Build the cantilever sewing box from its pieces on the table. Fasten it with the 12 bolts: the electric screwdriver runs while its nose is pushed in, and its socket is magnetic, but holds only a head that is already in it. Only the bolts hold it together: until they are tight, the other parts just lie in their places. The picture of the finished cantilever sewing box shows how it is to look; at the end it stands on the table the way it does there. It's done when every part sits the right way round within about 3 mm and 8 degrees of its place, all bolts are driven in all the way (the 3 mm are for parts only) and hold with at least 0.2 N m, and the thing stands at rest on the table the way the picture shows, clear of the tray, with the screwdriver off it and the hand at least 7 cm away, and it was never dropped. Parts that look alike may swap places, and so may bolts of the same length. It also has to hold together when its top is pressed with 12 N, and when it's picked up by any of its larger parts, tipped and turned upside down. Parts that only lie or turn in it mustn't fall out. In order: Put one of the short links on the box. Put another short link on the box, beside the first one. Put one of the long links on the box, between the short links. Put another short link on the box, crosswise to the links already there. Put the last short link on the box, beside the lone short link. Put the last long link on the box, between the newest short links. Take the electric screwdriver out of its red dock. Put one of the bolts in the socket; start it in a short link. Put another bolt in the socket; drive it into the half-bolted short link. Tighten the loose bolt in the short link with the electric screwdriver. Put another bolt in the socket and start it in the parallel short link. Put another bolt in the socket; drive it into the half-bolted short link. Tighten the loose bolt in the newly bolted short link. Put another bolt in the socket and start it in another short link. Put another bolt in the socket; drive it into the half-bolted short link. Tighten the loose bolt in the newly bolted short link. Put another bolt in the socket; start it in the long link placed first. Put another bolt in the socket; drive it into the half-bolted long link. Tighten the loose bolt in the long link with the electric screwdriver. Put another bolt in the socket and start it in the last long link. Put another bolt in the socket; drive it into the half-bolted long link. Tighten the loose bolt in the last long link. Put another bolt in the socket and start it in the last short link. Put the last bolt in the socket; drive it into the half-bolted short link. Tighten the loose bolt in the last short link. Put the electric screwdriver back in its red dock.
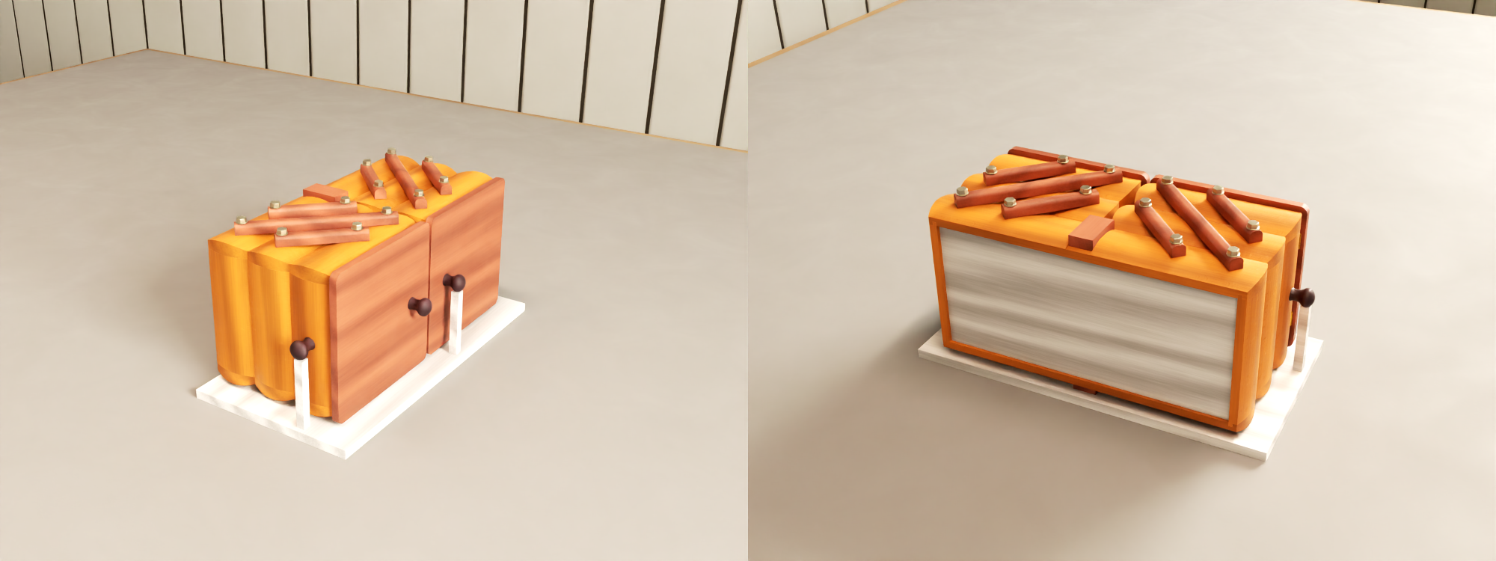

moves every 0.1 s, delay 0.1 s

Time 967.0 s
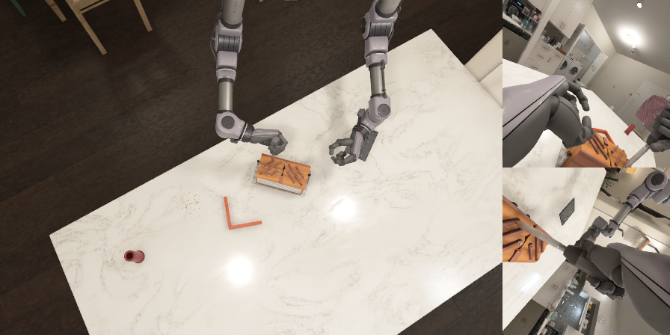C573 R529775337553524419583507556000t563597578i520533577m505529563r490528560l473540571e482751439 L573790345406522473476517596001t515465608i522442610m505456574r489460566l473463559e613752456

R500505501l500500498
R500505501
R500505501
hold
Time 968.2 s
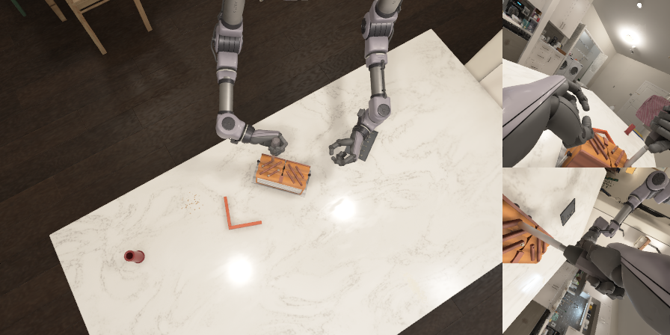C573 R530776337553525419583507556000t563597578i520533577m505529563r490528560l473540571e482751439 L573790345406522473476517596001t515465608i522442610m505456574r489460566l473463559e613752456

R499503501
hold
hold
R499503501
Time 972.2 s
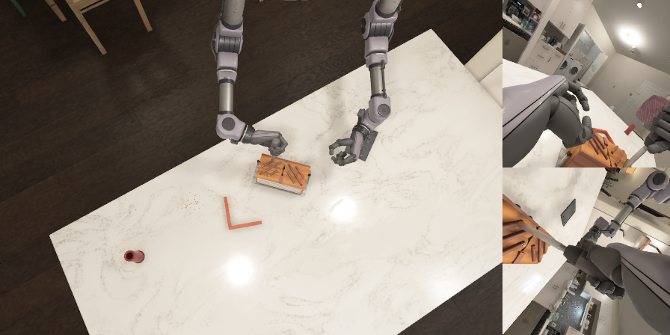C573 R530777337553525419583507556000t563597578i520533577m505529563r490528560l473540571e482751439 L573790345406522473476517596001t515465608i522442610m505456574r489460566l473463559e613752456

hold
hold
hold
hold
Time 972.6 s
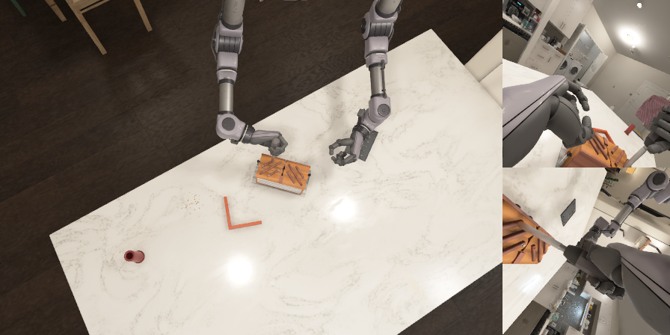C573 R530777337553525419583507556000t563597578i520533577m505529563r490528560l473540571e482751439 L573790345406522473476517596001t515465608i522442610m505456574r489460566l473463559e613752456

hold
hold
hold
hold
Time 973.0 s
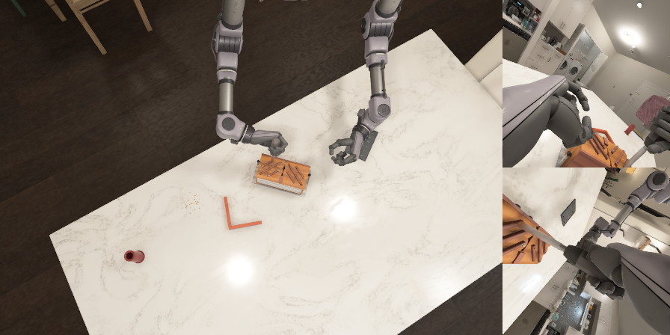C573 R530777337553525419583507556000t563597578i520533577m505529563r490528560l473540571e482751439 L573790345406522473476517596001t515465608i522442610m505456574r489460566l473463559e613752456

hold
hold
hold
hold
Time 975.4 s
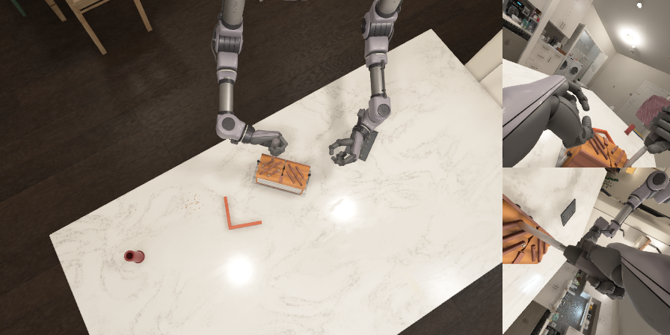C573 R530777337553525419583507556000t563597578i520533577m505529563r490528560l473540571e482751439 L573790345406522473476517596001t515465608i522442610m505456574r489460566l473463559e613752456

R501500502500496500500
R501490502500497500500
R500482502
R500484502
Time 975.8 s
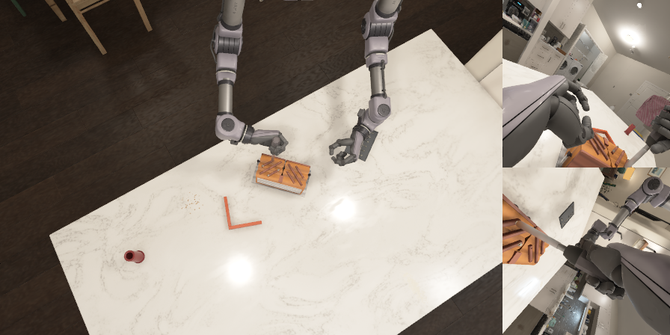C573 R530774338556525421580507559000t563597578i520533577m505529563r490528560l473540571e482751438 L573790345406522473476517596001t515465608i522442610m505456574r489460566l473463559e613752456

R499493500
hold
hold
hold
hold
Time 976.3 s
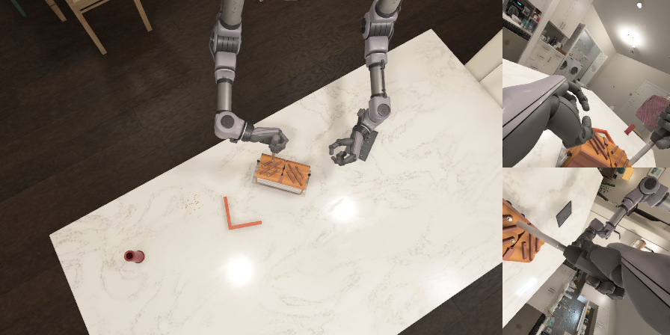C573 R530771338556525421580507559000t563597578i520533577m505529563r490528560l473540571e481751438 L573790345406522473476517596001t515465608i522442610m505456574r489460566l473463559e613752456

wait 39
R501498501500499500500 L501501501500501499500
R501495502499499498500 L505503504500502496500
R503490505497498496500 L512506509500503491500
R504485509495496493500 L520511516500505486500
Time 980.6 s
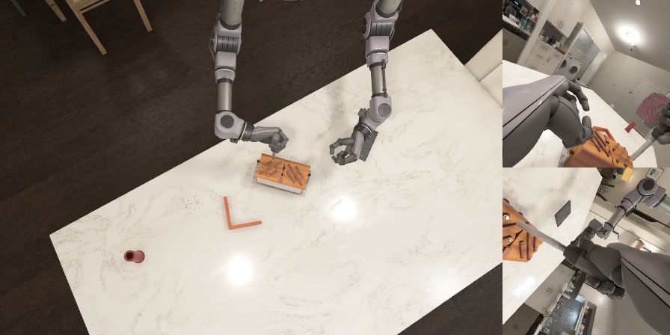C573 R530770338557522421580506560000t563597578i520533577m505529563r490528560l473540571e481751438 L574791347407525475479518596001t515465608i522442610m505456574r489460566l473463559e614752456

R507481513493495491500 L526515521499507481500
R509478514492494489500 L529519524499508478500
R510477515491494488500 L530522526499509476500
R510476514491494488500 L529523528499510476500
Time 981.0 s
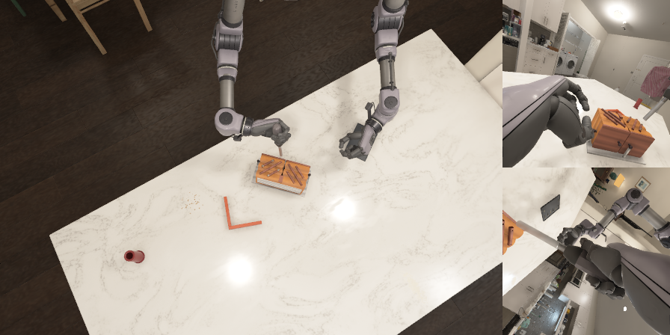C573 R534761344565506424576502565000t563597578i520533577m505529563r490528560l473540571e482751441 L585799356415550483494523597001t515465608i522442610m505456574r489460566l473463559e622751461

R511476515491494488500 L528523528499510476500
R511476514491494488500 L528523527500509476500
R510476514491493488500 L528523528500509475500
R510476514491493488500 L528523529499509475500
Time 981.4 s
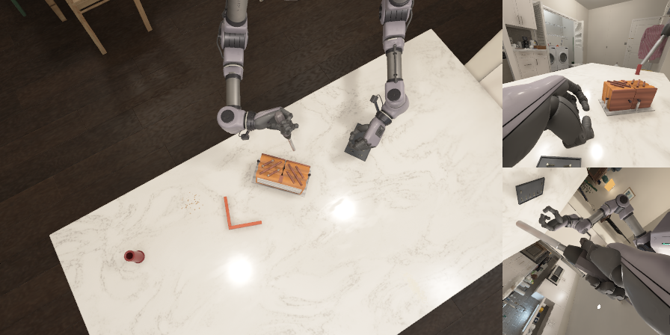C573 R539750350571484431570499572000t563597578i520533577m505529563r490528560l473540571e487752443 L598810368436577493516522596001t515465608i522441610m505456574r489460566l473463559e628748468

R511475514491494488500 L527524529499510475500
R512475515491494488500 L529525528499510475500
R511477513492494489500 L530525527500509475500
R508482510493495492500 L530525528500509476500
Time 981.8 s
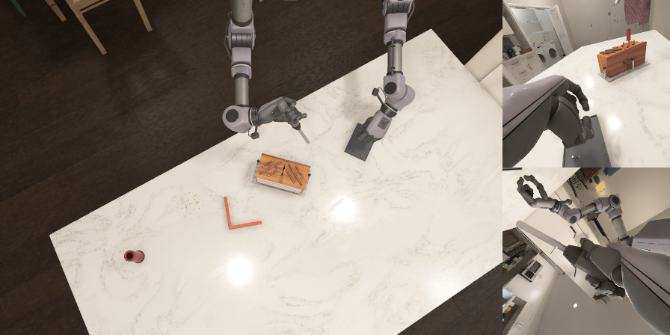C573 R544738358572461442562497578000t563597578i520533577m505529563r490528560l473540571e495753444 L613822382470596499538513592001t515465608i522441610m505456574r489460566l473463559e630745476

R505487507495497494500 L526524527500508477500
R503494505498498497500 L520522522499507481500
R501498502499499499500 L513519517499505487500
L507513509500503493500
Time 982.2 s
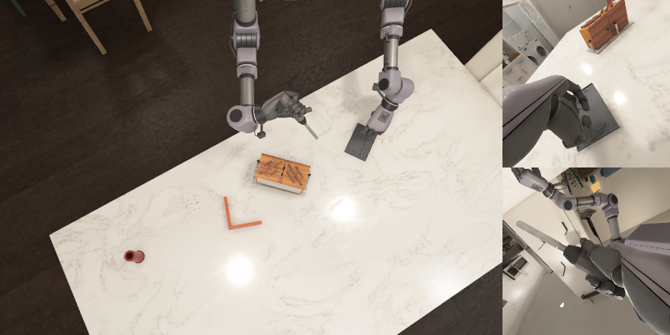C573 R545735360571455446559497581000t563597578i520533577m505529563r490528560l473540571e498753444 L623830391495600500548503588001t515465608i522441610m505456574r489460566l473463559e628743480

L503507503500501496500
hold
hold
hold
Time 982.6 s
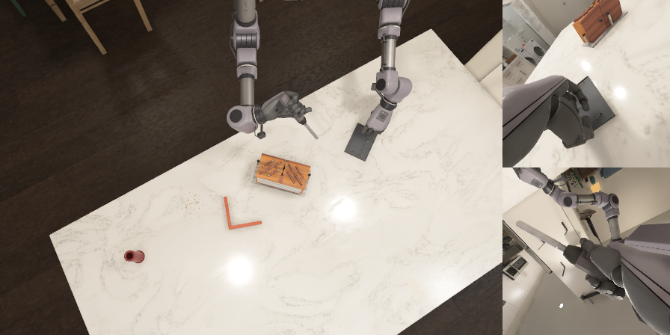C573 R545735360571454446559497581000t563597578i520533577m505529563r490528560l473540571e498753444 L624833392500600499550500587001t515465608i522441610m505456574r489460566l473463559e626744480

hold
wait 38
L499502501
L496507503
L493511505
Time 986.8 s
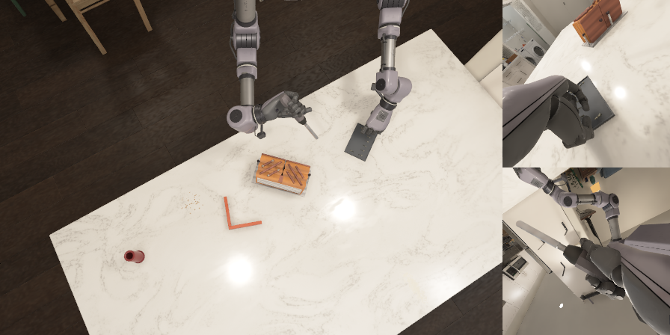C573 R545735360571454446559497581000t563597578i520533577m505529563r490528560l473540571e498753444 L624834392500600499550501587001t515465608i522441610m505456574r489460566l473463559e626744480

R500499500 L495512503
L498510501
L501507499
L500505499
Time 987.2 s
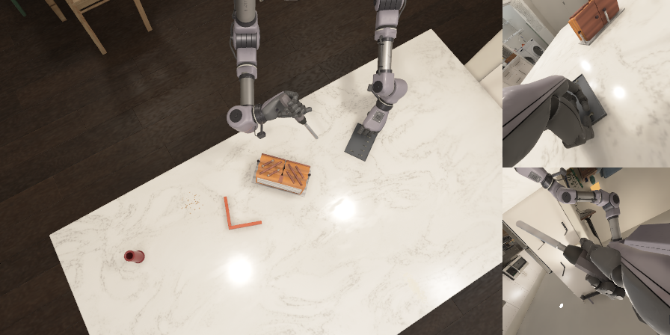C573 R545735360571454446559497581000t563597578i520533577m505529563r490528560l473540571e498753444 L622838393500600499550501587001t515465608i522441610m505456574r489460566l473463559e624745479

L499504499
L498503498
L497503497
L497503496
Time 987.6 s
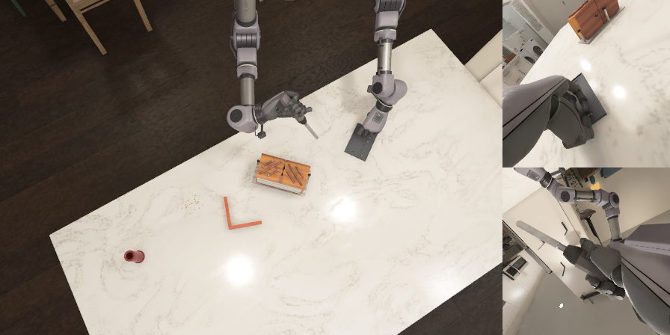C573 R545735360571454446559497581000t563597578i520533577m505529563r490528560l473540571e498753444 L622839393500600500550500587001t515465607i522441610m505456574r489460566l473463559e623745478

L497503496
L498502498t500501501
L497502498
L497502497
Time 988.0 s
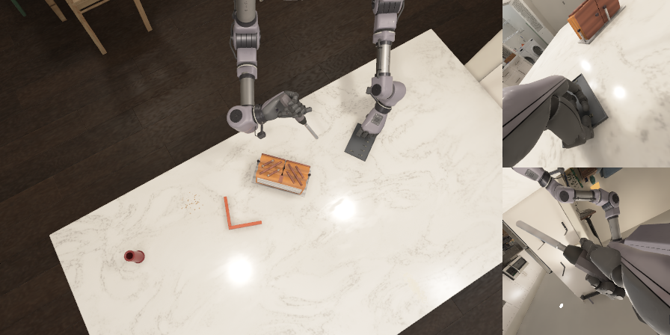C573 R545735360571454446559497581000t563597578i520533577m505529563r490528560l473540571e498753444 L621840391500600499550500587001t515465608i522441610m505456574r489460566l473463559e622746477

hold
Lt500501501
hold
hold
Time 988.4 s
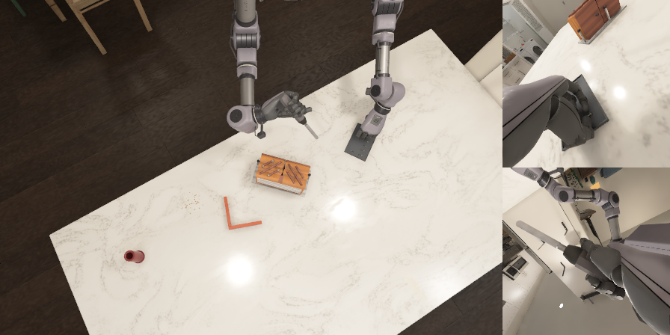C573 R545735360571454446559497581000t563597578i520533577m505529563r490528560l473540571e498753444 L621840391500600499550501587001t515465608i522442609m505456574r489460566l473463559e622746476

hold
hold
hold
hold
Lt500501502
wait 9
Lt500502501
hold
hold
hold
hold
hold
hold
L499501501500496500500
L499501501500490500500
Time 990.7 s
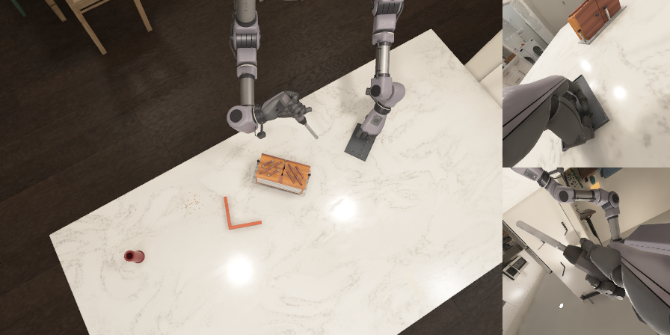C573 R545735360571454446559497581000t563597578i520533577m505529563r490528560l473540571e498753444 L621840390500600499549501587001t516465608i522442610m505456574r489460566l473463559e622746476

L499501501500488500500
L499503501500492500500
L499504501
hold
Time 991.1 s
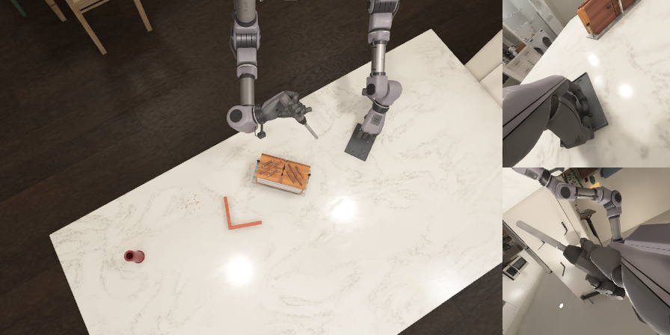C573 R545735360571454446559497581000t563597578i520533577m505529563r490528560l473540571e498753444 L620840390500600499538501593002t515466608i522442610m505456574r489460566l473463559e618746478

Lt500498501i500503500
L499504501t501498499i500502499
Lt501495498i500505497m500500497r500500498l500500498
Lt501492497i499507496r500500497
Lm500500497l500500497
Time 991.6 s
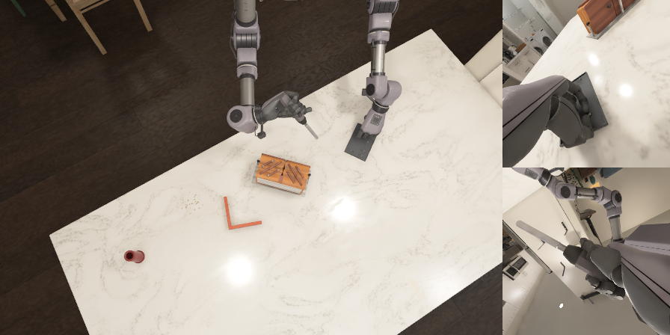C573 R545735360571454446559497581000t563597578i520533577m505529563r490528560l473540571e498753444 L620840390500600499538501593000t516463607i522445608m505456574r489460565l473462559e618746477

Li500504499m500500497r500500497
Lt501499500i500501500m500500497r500500497l500500498
Lt501500501m500500497l500500498
Lm500500497r500499498l500499498
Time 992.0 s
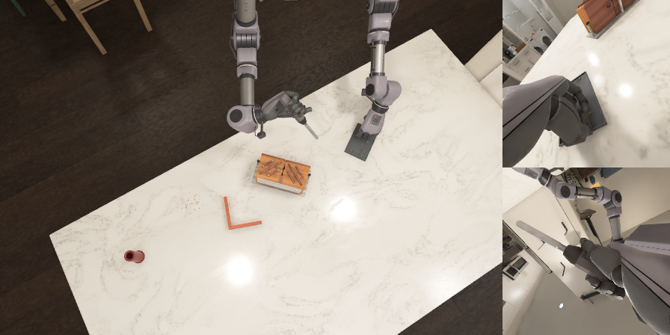C573 R545735360571454446559497581000t563597578i520533577m505529563r490528560l473540571e498753444 L620840391500600499537500593000t516460606i521448607m505456569r489460561l473462556e618746477

Li500501500m500500499
Lr500499500l500499500
Lt501499501m500500501
hold
hold
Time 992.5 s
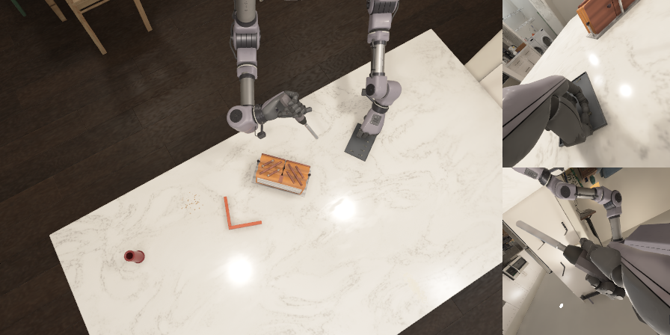C573 R545735360571454446559497581000t563597578i520533577m505529563r490528560l473540571e498753444 L620840391500600499537501593000t516460606i521448607m505456568r488458560l473461555e618746477

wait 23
Li500502499
hold
hold
hold
hold
L500501500
L500499500
L499495500
L499491499
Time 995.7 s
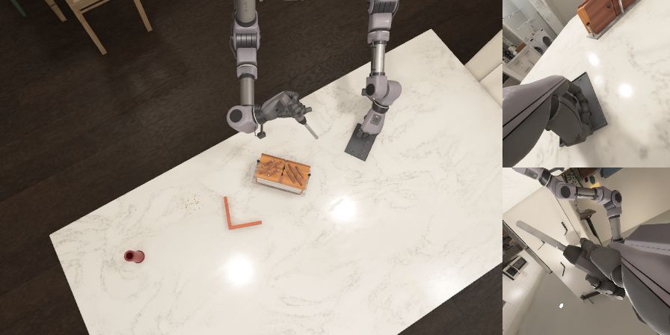C573 R545735360571454446559497581000t563597578i520533577m505529563r490528560l473540571e498753444 L620839391500600499538501593000t516460607i521448608m505456568r488458560l473461555e618746478

L498486497501500502500t500498500i500503499
L495482494501499504500i500504498
L489478488502498508500t500496499m500500499r500500499l500500499
L482476482503497513500i500505497m500500498
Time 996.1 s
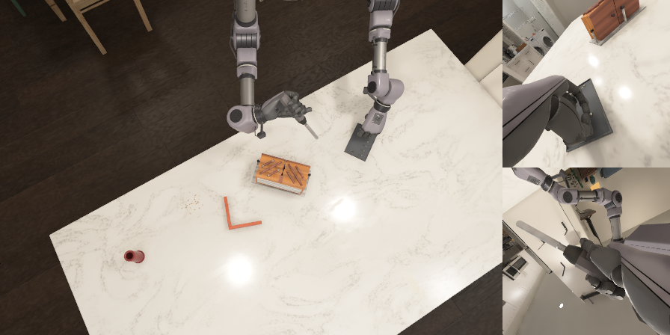C573 R545735360571454446559497581000t563597578i520533577m505529563r490528560l473540571e498753444 L617832388494600501536501593000t516460607i521448608m505456568r488458560l473461554e619745479

L476477475503496517500r500500498l500499498
L472477472504495519500t501498500i500503498r500500499l500500499
L470476471505495521500m500500501r500500501l500500501
L471476472505495521500
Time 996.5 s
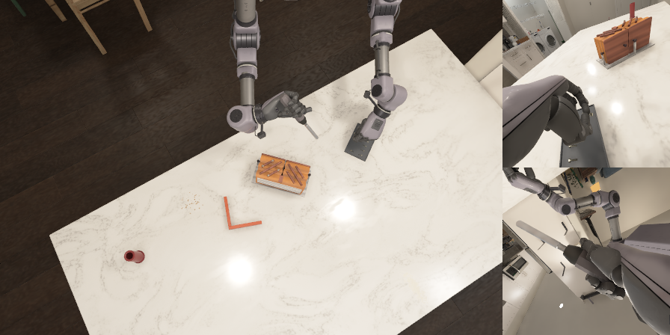C573 R545735360571454446559497581000t563597578i520533577m505529563r490528560l473540571e498753444 L605822377468595506529504596000t515459608i521448609m505456566r488458559l473461553e619748472

L473478473504495521500m500500502
L472480473504495521500
L472480472505495520500
L472478472505494521500
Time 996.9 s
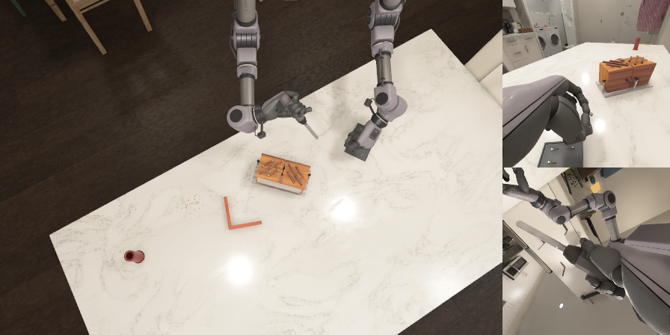C573 R545735360571454446559497581000t563597578i520533577m505529563r490528560l473540571e498753444 L592813366442581508521505598000t516459608i521448609m505456568r488458560l473461554e618751462

L470476472505494521500
L470477473504495521500
L470477472504495521500i500504497
L472478472504495520500
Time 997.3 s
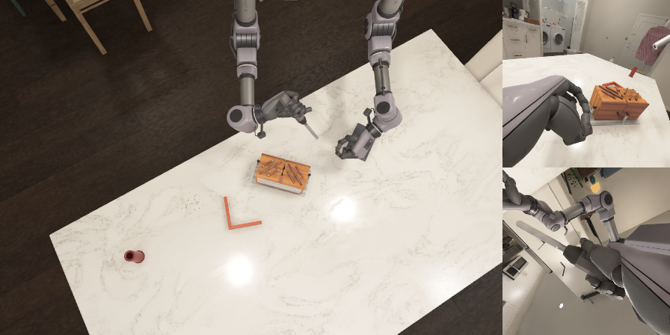C573 R545735360571454446559497581000t563597578i520533577m505529563r490528560l473540571e498753444 L579802355420559508512503599000t516459608i521448609m505456568r488458560l473461554e614752452

L473479475504495518500
L476482478504496516500
L483488485503497512500
L491493492501498507500
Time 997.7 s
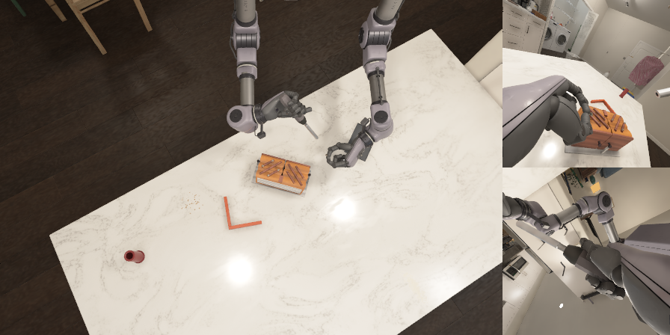C573 R545735360571454446559497581000t563597578i520533577m505529563r490528560l473540571e498753444 L569794346409540506506500600000t516459608i521448609m505456568r488458560l473461554e611753446

L496497497
L498499499500499501500
hold
hold
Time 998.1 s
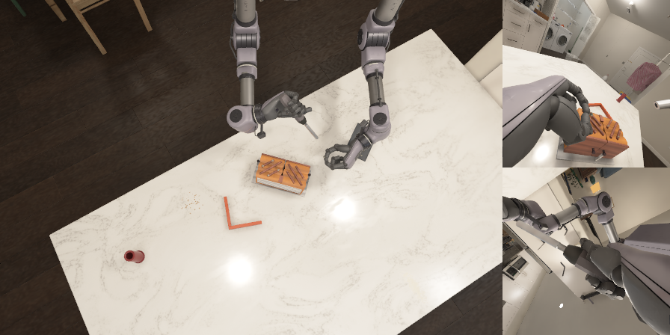C573 R545735360571454446559497581000t563597578i520533577m505529563r490528560l473540571e498753444 L567792345407536504504499600000t516459608i521448609m505456568r488458560l473461554e609753445

hold
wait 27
R501501499
R503502499500500501500 L500499501500499501500
R507505498500501502500 L500499501500498501500
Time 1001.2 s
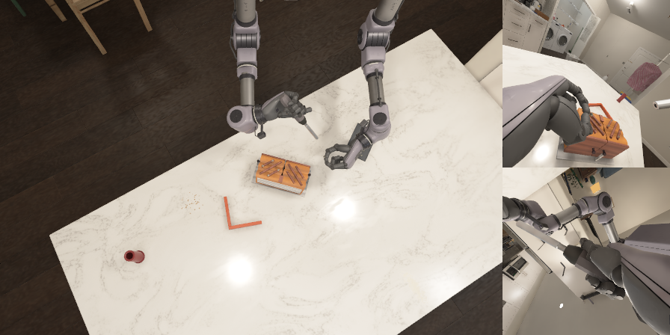C573 R545735360571454446559498581000t563597578i520533577m505529563r490528560l473540571e498753444 L568793345407536504504499600000t516459608i521448609m505456568r488458560l473461554e609753445

R510507497500502503500 L500499501499497501500
R512510496499503504500 L499499501499497502500
R513512495499503506500 L499498501499496502500
R513512494499503506500 L499498501498495502500
